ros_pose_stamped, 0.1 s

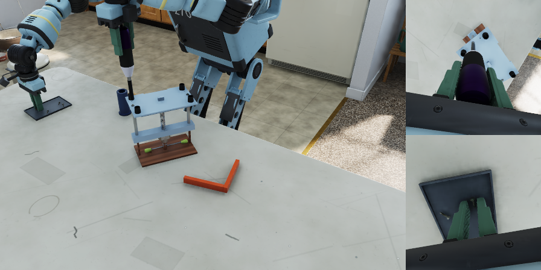R 645 -308 15, -1 0 -100, 1 -100 0, 13. L 585 198 367, 0 -1 -100, -98 -19 1, 37. Base. Camera 1160 980 762, -61 -54 -58, -66 75 -1
right_pose: {position: {x: 0.6451, y: -0.3080, z: 0.0150}, orientation: {x: -1.000, y: -0.007, z: 0.003, w: 0.001}}
right_gripper: {position: 0.0132}
left_pose: {position: {x: 0.5853, y: 0.1976, z: 0.3674}, orientation: {x: 0.772, y: -0.635, z: 0.000, w: 0.003}}
left_gripper: {position: 0.0369}
base: {forward: 0.0000, left: 0.0000, turn_left: 0.000}

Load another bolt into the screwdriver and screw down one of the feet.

right_pose: {position: {x: 0.6443, y: -0.3093, z: 0.0135}, orientation: {x: -1.000, y: -0.007, z: 0.002, w: 0.001}}
left_pose: {position: {x: 0.5850, y: 0.1975, z: 0.3685}, orientation: {x: 0.773, y: -0.635, z: 0.001, w: 0.004}}
left_gripper: {position: 0.0007}
